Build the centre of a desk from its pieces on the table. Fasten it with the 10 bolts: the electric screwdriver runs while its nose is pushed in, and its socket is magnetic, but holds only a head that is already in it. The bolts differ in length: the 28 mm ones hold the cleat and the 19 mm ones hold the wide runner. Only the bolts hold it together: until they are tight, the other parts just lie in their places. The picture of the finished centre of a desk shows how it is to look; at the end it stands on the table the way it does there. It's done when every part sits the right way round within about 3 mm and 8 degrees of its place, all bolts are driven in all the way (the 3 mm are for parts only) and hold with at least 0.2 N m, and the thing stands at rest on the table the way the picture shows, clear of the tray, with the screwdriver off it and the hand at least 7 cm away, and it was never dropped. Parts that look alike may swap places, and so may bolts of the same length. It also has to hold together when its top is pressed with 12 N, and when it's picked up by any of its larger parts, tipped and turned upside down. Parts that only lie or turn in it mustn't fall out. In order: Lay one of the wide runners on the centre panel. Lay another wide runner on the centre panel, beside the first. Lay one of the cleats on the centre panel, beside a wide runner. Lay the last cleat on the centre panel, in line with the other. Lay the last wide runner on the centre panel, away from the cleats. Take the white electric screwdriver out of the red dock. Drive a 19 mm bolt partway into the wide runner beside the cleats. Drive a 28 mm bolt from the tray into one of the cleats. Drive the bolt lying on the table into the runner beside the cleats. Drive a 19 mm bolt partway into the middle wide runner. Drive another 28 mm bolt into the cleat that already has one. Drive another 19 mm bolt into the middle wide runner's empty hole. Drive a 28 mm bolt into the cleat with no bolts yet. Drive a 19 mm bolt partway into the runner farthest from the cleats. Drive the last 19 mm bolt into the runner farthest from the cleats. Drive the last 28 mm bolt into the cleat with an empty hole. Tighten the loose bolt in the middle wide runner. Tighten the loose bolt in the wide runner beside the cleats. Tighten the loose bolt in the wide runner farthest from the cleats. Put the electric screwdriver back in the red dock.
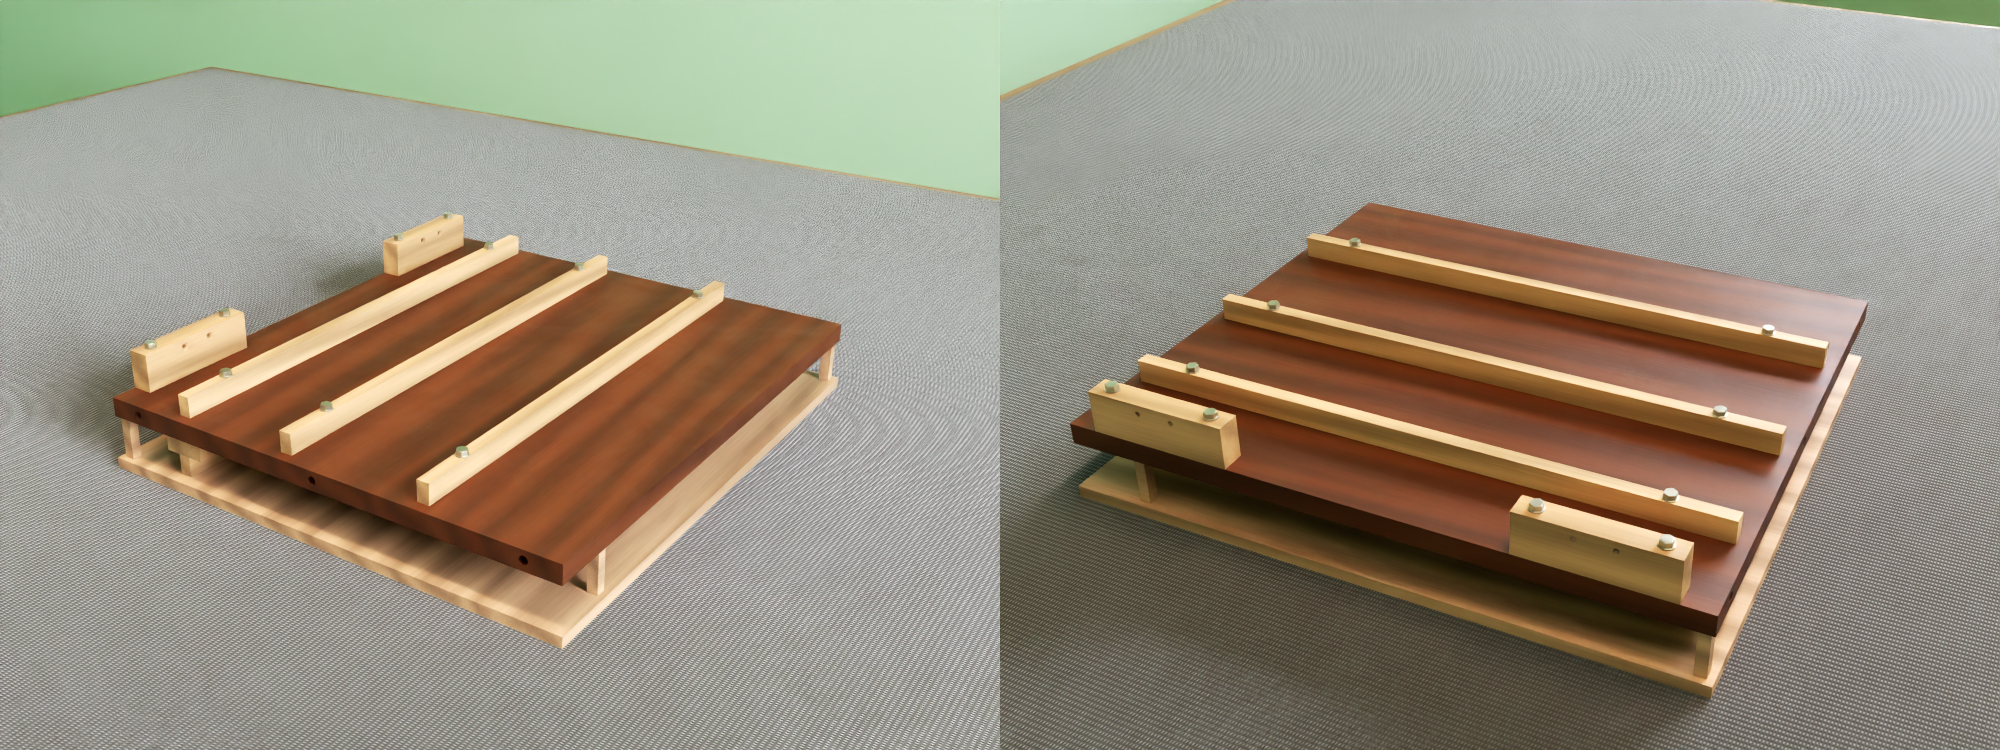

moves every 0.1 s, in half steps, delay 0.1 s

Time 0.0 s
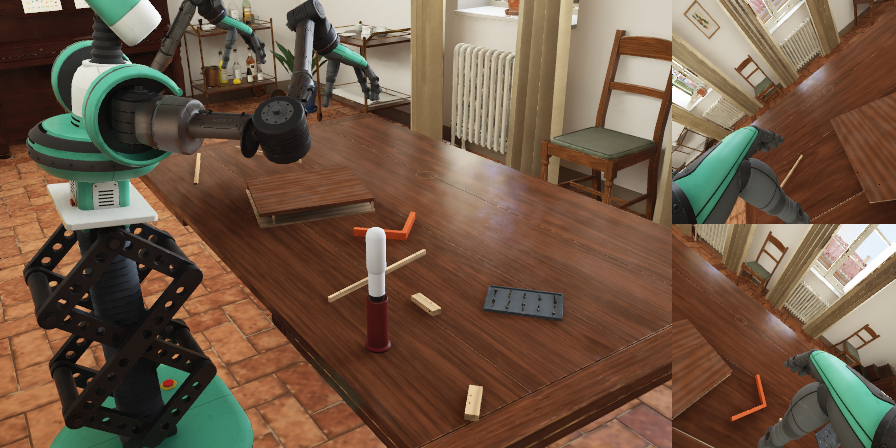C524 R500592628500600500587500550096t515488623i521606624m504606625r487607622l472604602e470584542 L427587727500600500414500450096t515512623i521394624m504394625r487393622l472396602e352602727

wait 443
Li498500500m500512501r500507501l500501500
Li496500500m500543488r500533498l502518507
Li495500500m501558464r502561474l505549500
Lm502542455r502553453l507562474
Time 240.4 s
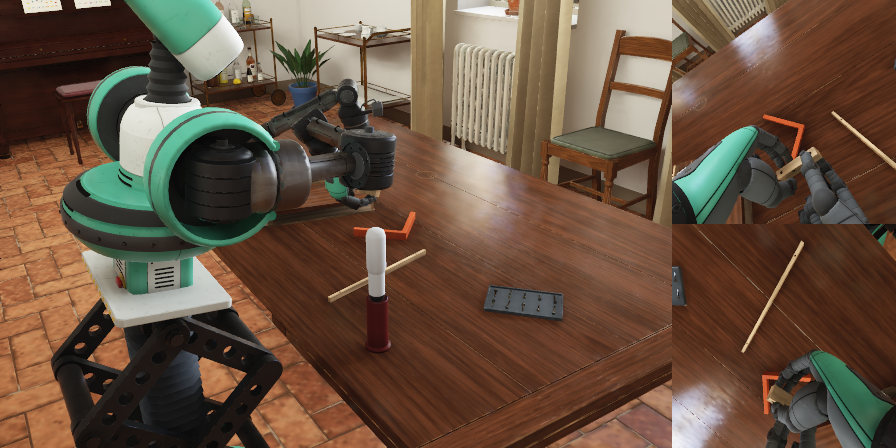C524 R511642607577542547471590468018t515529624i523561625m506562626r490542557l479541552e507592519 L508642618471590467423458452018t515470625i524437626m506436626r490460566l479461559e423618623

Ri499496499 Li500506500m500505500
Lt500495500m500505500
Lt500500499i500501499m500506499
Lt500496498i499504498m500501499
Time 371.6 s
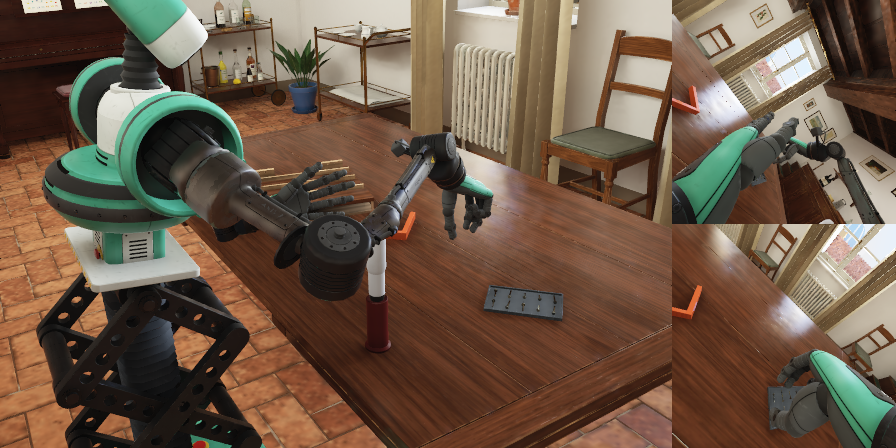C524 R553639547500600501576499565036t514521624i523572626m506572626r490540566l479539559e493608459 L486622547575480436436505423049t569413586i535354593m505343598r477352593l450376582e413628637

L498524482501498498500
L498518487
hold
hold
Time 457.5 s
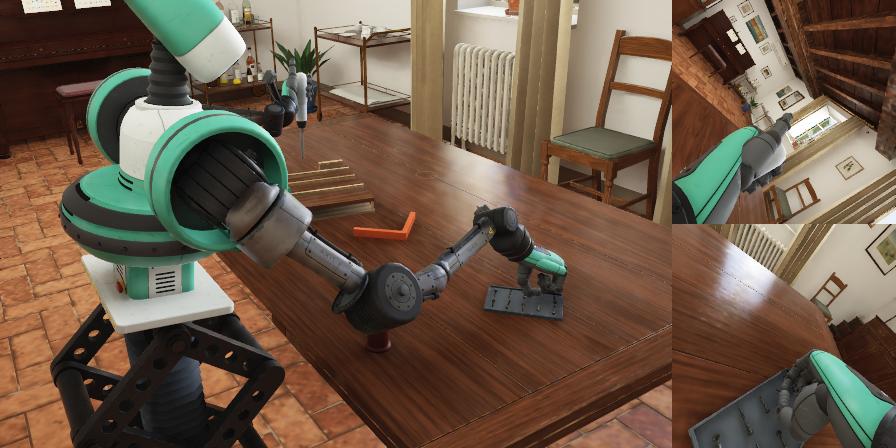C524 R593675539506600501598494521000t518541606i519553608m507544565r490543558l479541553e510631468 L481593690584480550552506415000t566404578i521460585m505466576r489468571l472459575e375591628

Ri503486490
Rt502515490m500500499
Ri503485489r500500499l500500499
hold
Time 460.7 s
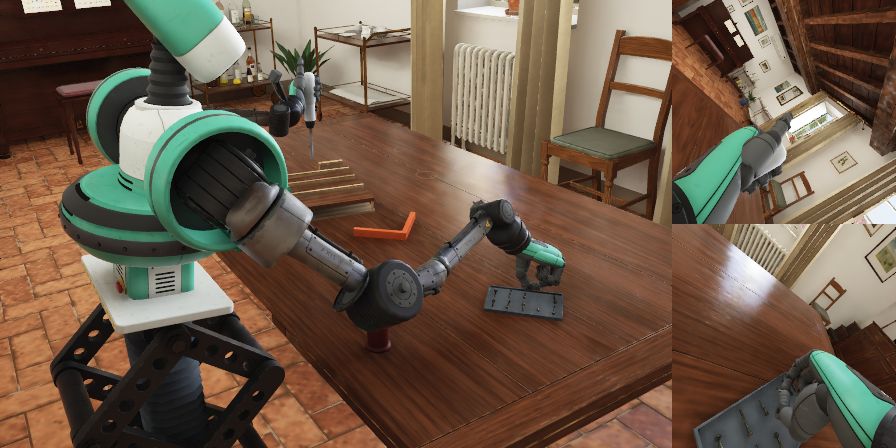C524 R592672540509600497597492524000t518541606i519553608m507545563r489543556l478541551e510630469 L489592685586478545547503412000t566404578i521460585m505466576r489468571l472459575e379595629

R485482535474482484500 L581486440491520488500
R485482535472480484500 L580488437489520488500
R486484533473480482500 L579492435488520487500e558532497
R483482534473480482500 L579494435486518486500
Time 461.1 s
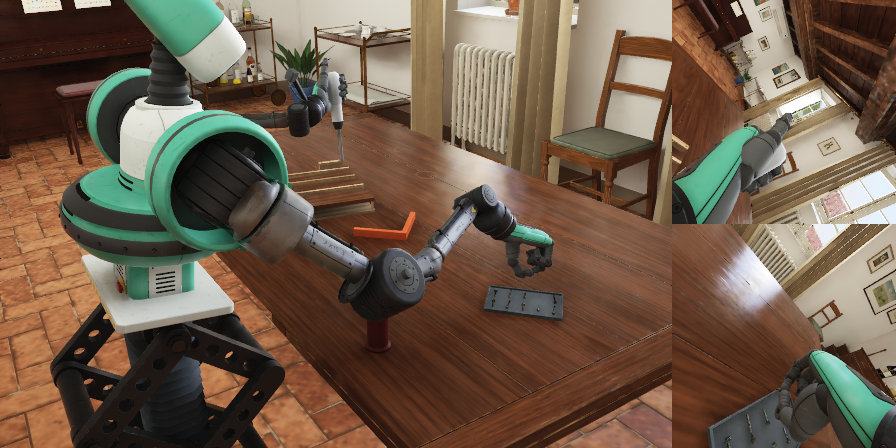C524 R590668547521596481591488538000t518541606i519553608m507545563r489543556l478541551e511628475 L506589672590472535534494406000t566404578i521460585m505466576r489468571l472459575e390604629

R485482535473480482500 L580494435486518486500
R489482536473480482500 L583494438486520486500
R487484536472480484500 L585496439488520487500e570522482
R485484535472480484500 L582494438488520487500
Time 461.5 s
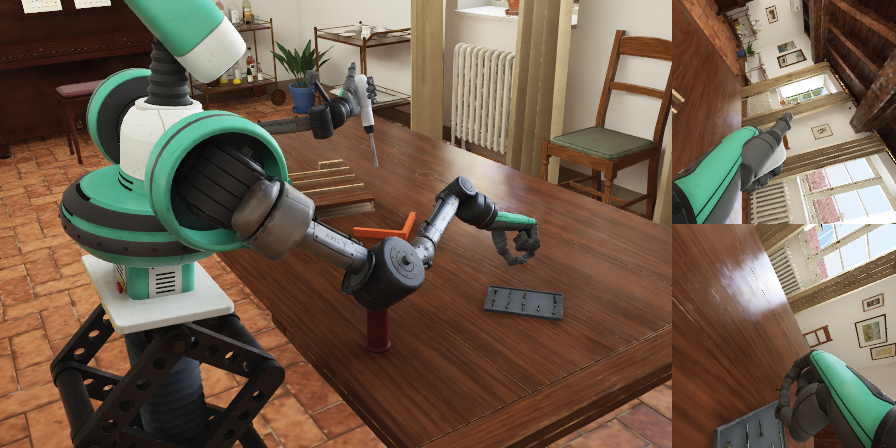C524 R588664554537586466583485554000t518541606i519553608m507545563r489543556l478541551e512626480 L523588658590465525520481404000t566404578i521460585m505466576r489468571l472459575e404611627

R483484536473480482500 L580494437486520486500
R485484537474480482500 L578498436485518488500
R487482536474480482500 L580494437485518488500e570512472
R489482532473480482500 L582490438488520487500r500499495
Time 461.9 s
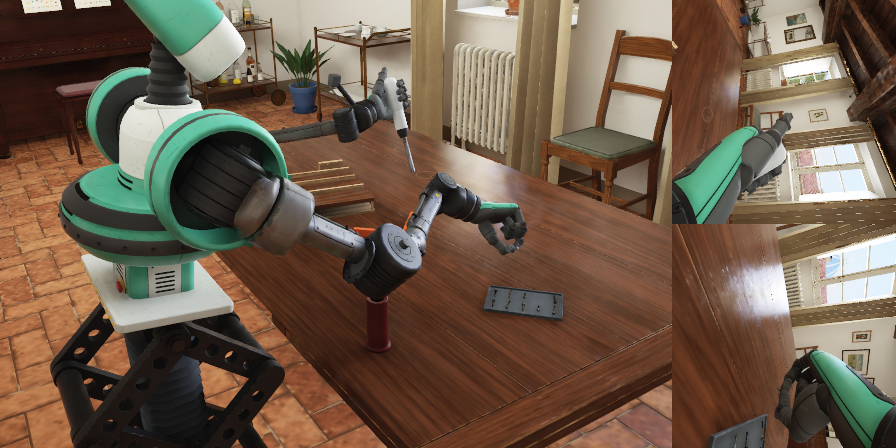C524 R585660561553573457572488568000t518541606i519553608m507545563r489543556l478541551e511624486 L541587645589457517504471404000t566404578i521460585m505466576r489468571l472459575e419616621

R489484532473480482500 L580490442488518487500
R490482535473480482500 L577492445487518489500e566498464
R489484532473482482500 L565492455488514492500
R485486531473482482500 L551496465491510495500
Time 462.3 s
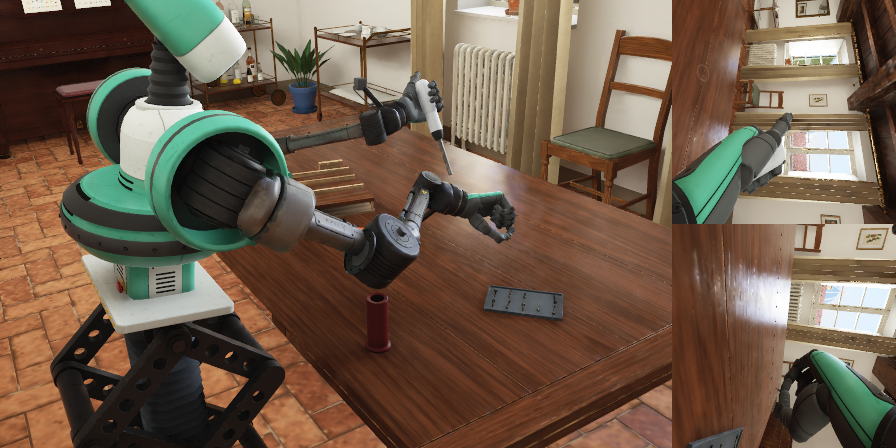C524 R584656569569555453560494580000t518541606i519553608m507545563r489543556l478541551e511622491 L558585632586450509488463408000t566404578i521460585m505467576r489468571l472459575e434617614

R485486531473480482500e500486517 L529498478495506496500
R484486533472480484500 L512500491
R486484533474480484500 L501498498
R484486533474480482500 L499498497499502502500
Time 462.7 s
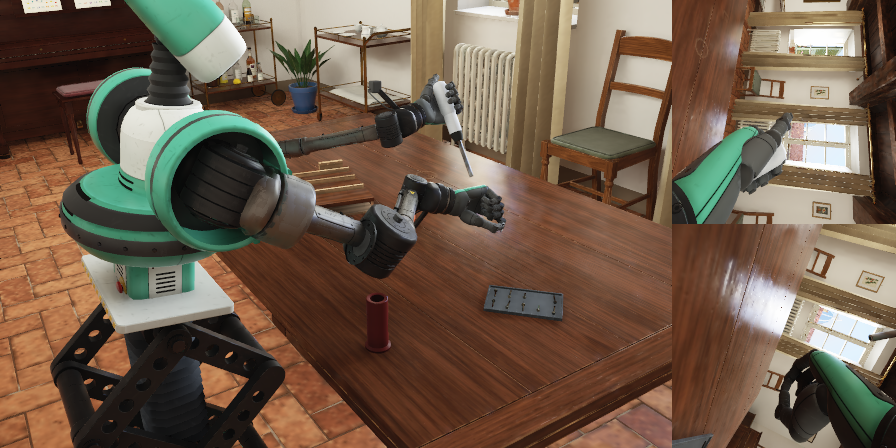C524 R581652575581535454548504588000t518541606i519553608m507545563r489543556l478541551e510619496 L566585627584447507482460410000t566404578i521460585m505467576r489468571l472459575e441616609

R487486529473480482500
R487486529473480482500
R487484529473480482500
R487484531472480484500
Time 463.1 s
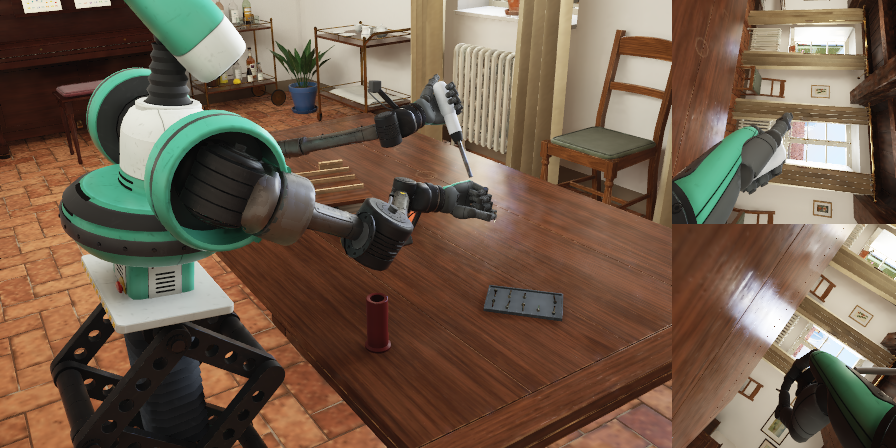C524 R579649582591515461536517592000t518541606i519553608m507545563r489543556l478541551e509618499 L566585627585447506481460411000t566404578i521460585m505467576r489468571l472459575e441616609

R487486531472480484500
R487488531473480482500
R487488529474480482500
R490486528474480482500
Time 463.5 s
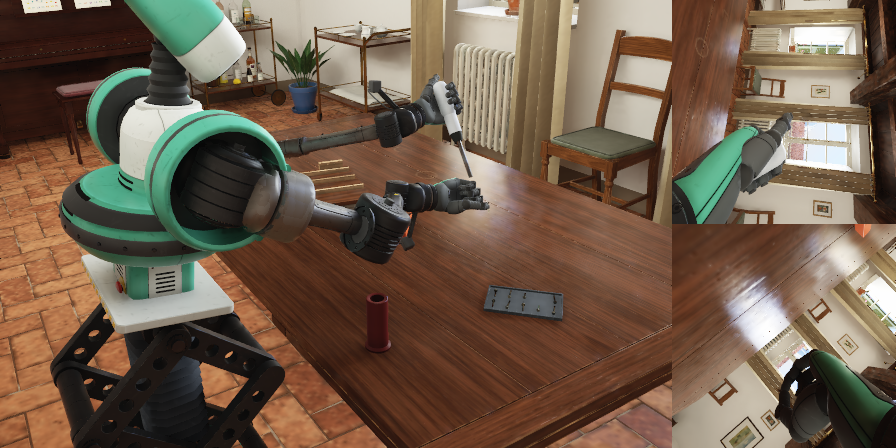C524 R576646590596496474526532591000t518541606i519553608m507545563r489543556l478541551e509616501 L566585627585447506481460411000t566404578i521460585m505467576r489468571l472459575e441616609

R491484526474482484500
R492484523478484486500 L498498499
R494488517483488490500 L499502496
R497494509489492494500t503515491 L503508492
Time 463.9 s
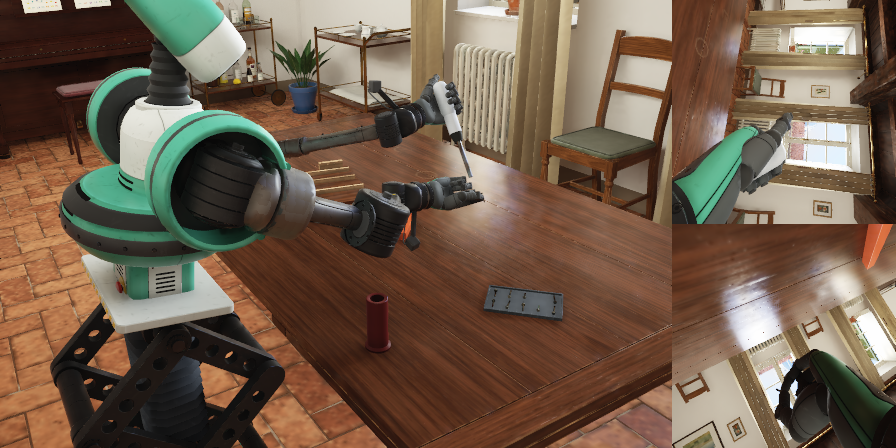C524 R575642596597481489519546587000t518541606i519553608m507545563r489543556l478541551e509614502 L566585627585447506481460410000t566404578i521460585m505467576r489468571l472459575e440616609

R498496506495496496500 L507514487
L508520484
Ri503485488 L507518486
L504514489
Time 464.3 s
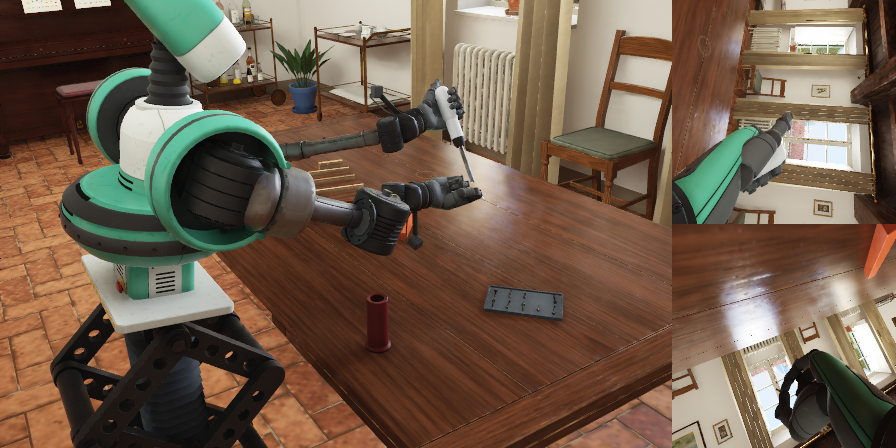C524 R574641598597477493518550585000t518541606i519553608m507545563r489543556l478541551e509614503 L567588625585447506481460410000t566404578i521460585m505467576r489468571l472459575e441618608

hold
L501500496
hold
hold
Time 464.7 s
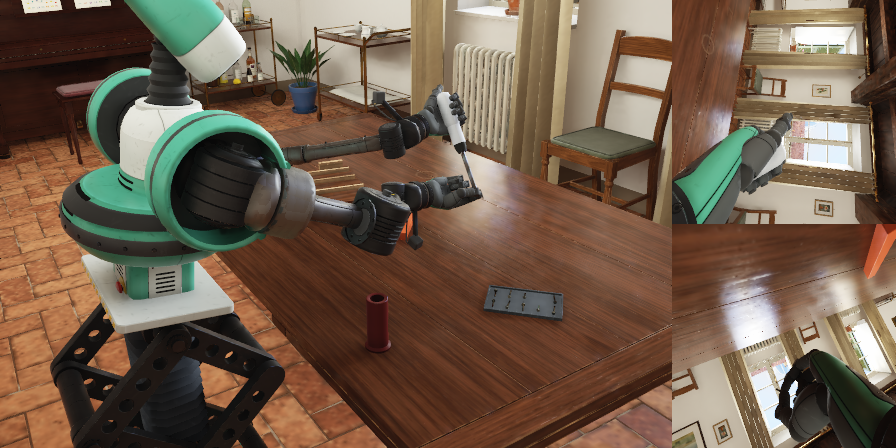C524 R574641598597477493518550585000t518541606i519553608m507545563r489543556l478541551e509614503 L567590624585447506481460410000t566404578i521460585m505467576r489468571l472459575e442618607

hold
hold
hold
hold
hold
hold
hold
hold
hold
hold
hold
hold
hold
hold
hold
Rt503514491
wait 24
R496498499
R495498496501500503500
R493498495502502505500
R492498493504502506500
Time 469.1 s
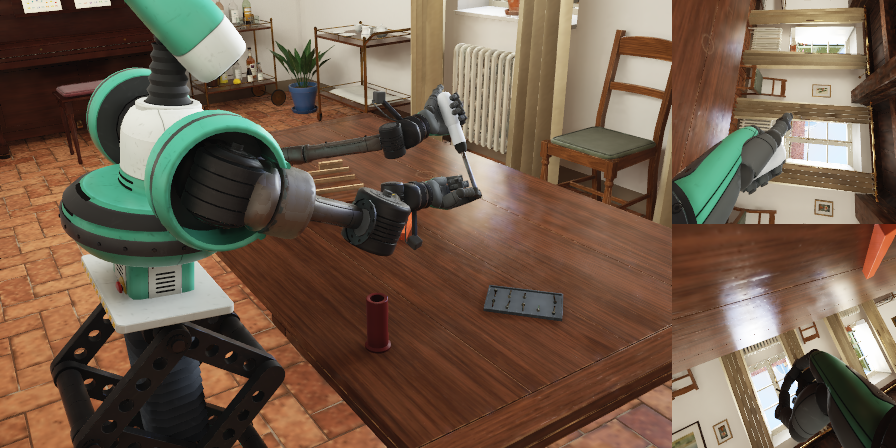C524 R574641598597478493517549585000t518541606i519553608m507545563r489543556l478541551e510614502 L568590624585447506481460410000t566404578i521460585m505467576r489468571l472459575e442618606

R489500494504502506500
R494500494504502506500
R495500496503502503500
hold
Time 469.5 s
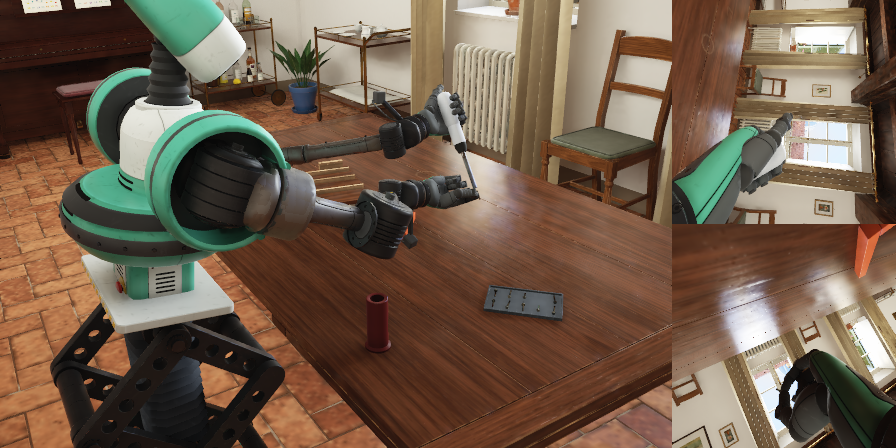C524 R572641596598482491516548586000t518541606i519553608m507545563r489543556l478541551e510614501 L568590624585447506481460410000t566404578i521460585m505467576r489468571l472459575e442618606

hold
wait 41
R499496502
R498494506
R497492508
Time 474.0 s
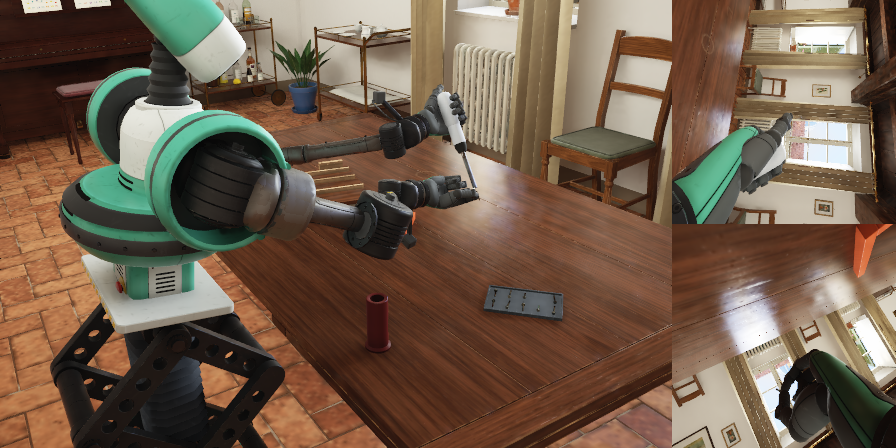C524 R572642596598483491517547587000t518541606i519553608m507545563r489543556l478541551e510614501 L568590624585447506481460410000t566404578i521460585m505467576r489468571l472459575e442618606

R498494506
R499494502
R497496497
R499496497
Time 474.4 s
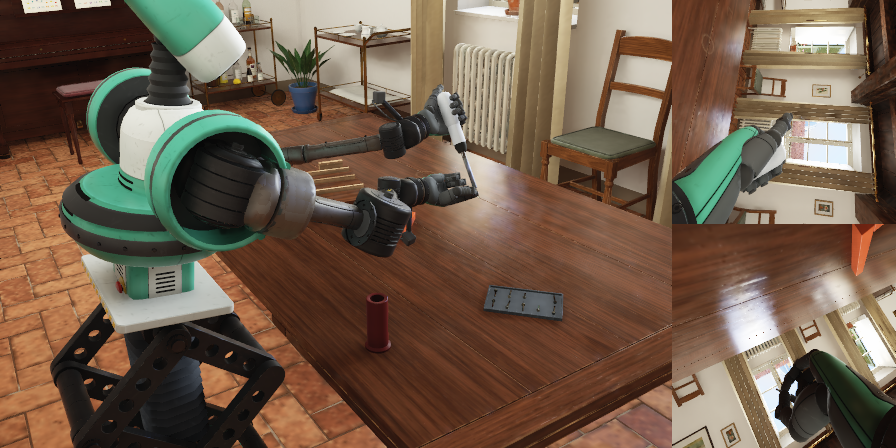C524 R572641598598483491517547587000t518541606i519553608m507545563r489543556l478541551e510614502 L568590624585447506481460410000t566404578i521460585m505467576r489468571l472459575e442618606

R502496501
R501498503
R495500502e501494503
R494500500
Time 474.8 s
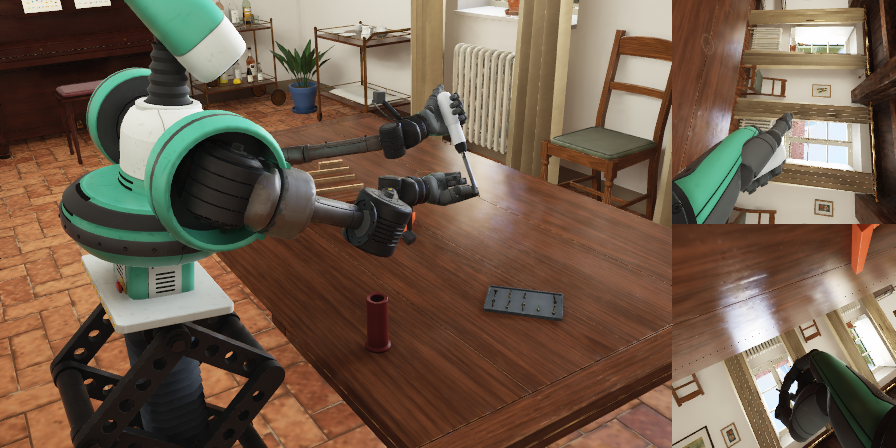C524 R572640597598483491517547587000t518541606i519553608m507545563r489543556l478541551e510614502 L568590624585447506481460410000t566404578i521460585m505467576r489468571l472459575e442618606

R498494495i504485487
R501496498
R503498503
R501500504 Ll500501497
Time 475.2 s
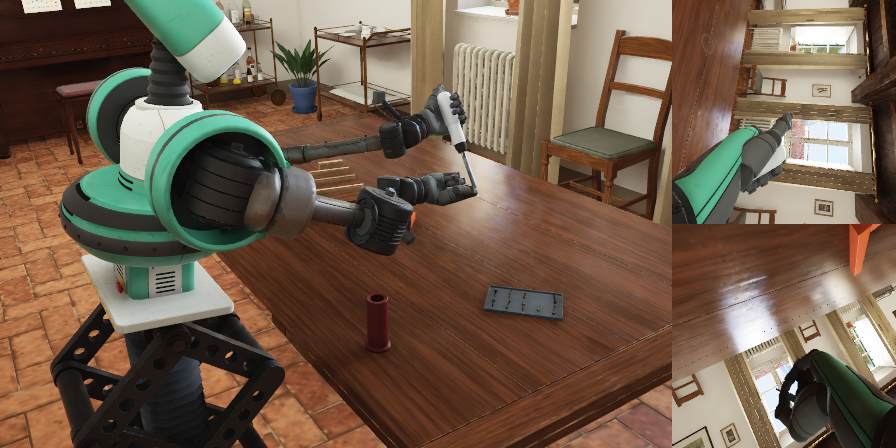C524 R572640597598483491516547587000t518541606i519553608m507545563r489543556l478541551e510613502 L568590624585447506481459411000t566404578i521460585m505467576r489468571l472459575e442618607

R494498500 L498498499
R497496497
R501494496 L499498497498500499500m501499492
R502496501 Lr500499495
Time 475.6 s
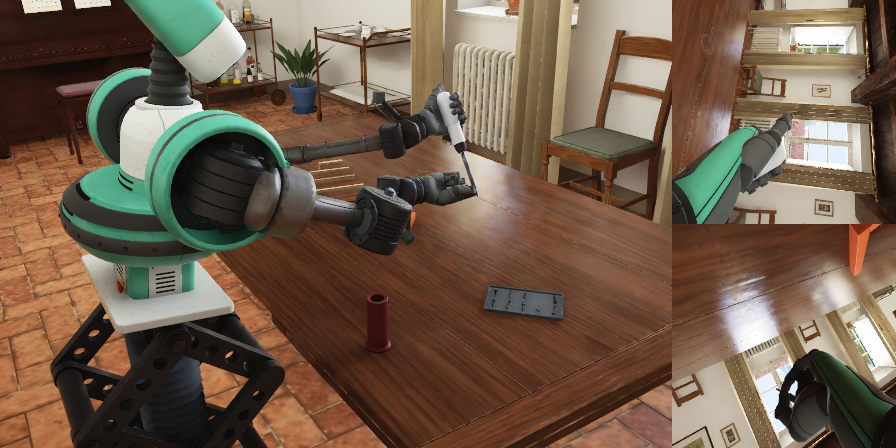C524 R571640598598483491517547587000t518541606i519553608m507545563r489543556l478541551e510613502 L567590624585447506481460410000t566404578i521460585m505467575r489468571l472460575e442618607

R501498504
R497498503 Li500501492
R497496497
hold
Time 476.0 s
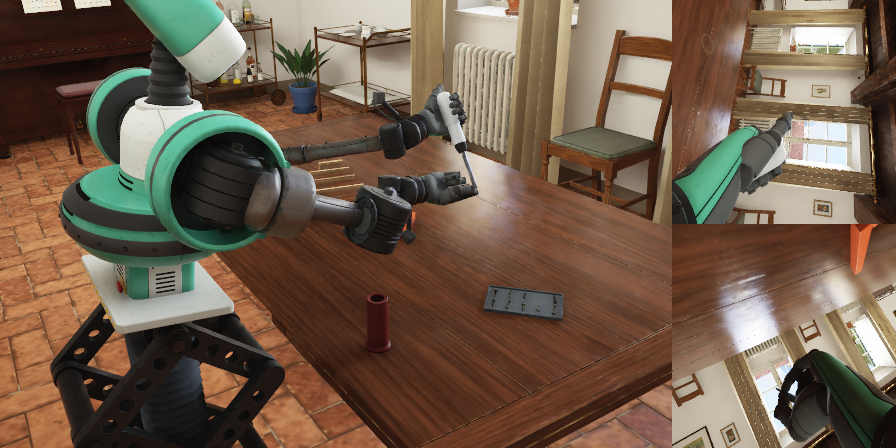C524 R572640598598483491517547587000t519541606i519553607m507545563r489543556l478541551e510613502 L567590624584447506481460410000t566404578i521461584m505467575r489468571l472460574e442618606

R500498500t501514492 Lr500499495
hold
hold
hold
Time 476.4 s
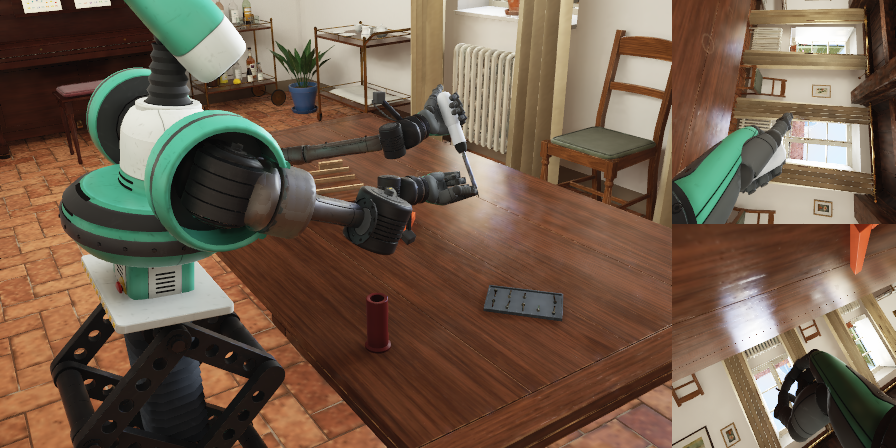C524 R572640598598483491517547587000t519541606i519553607m507545563r489543556l478541551e510613502 L567590624584447506481460411000t566404578i521461584m505467575r489468570l472460574e442618606

hold
hold
R500498500
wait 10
R497498501499500502500i504484487
R497498501497490508500 L497496497501510496500
R498496499493480513500t500514491 L496494492506520489500e481498517
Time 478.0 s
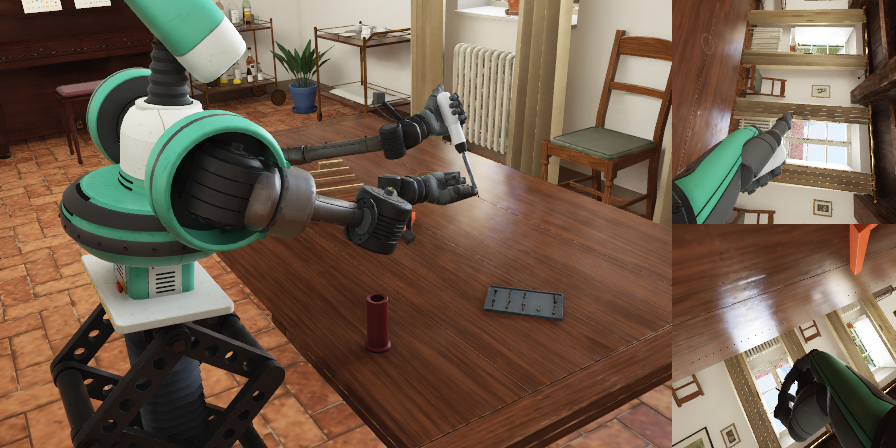C524 R572640598598484491516548586000t519541606i519553608m507545563r489543556l478541551e510613502 L567590623584446506480460410000t566404578i521461584m505467575r489468570l472460574e442619606

R499494496492474516500 L495494490508528484500i501501492
R499494496492472516500 L493494491508530484500
R499494497491470518500 L491496490506528483500r500499495
R501494498491470518500 L490498492508528484500
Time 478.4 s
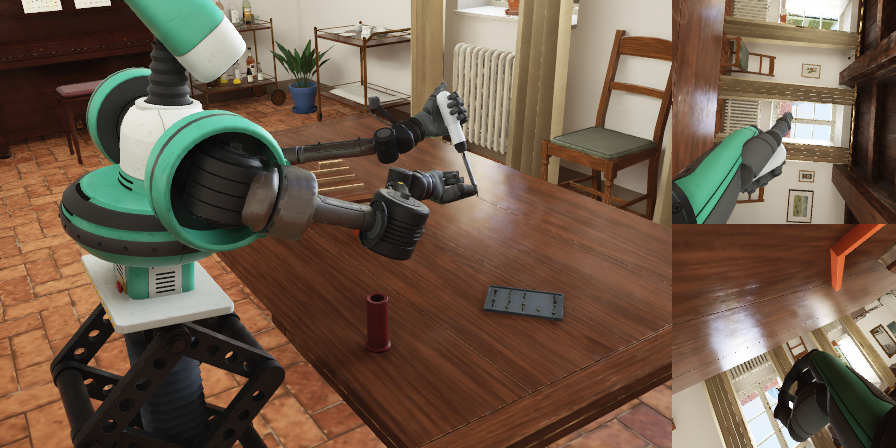C524 R571640598599495511493553584000t519541606i519553607m507545563r489543556l478541551e516611493 L566589621577437486459469414000t566404578i521461584m505468574r489469570l472460574e438619609

R501494498491472518500 L493498491508530484500m500499492e493488514
R501494498490474516500 L492498493508528484500
R501494498494480511500 L494498494504520489500
L497498497501510496500r500499495l500500497
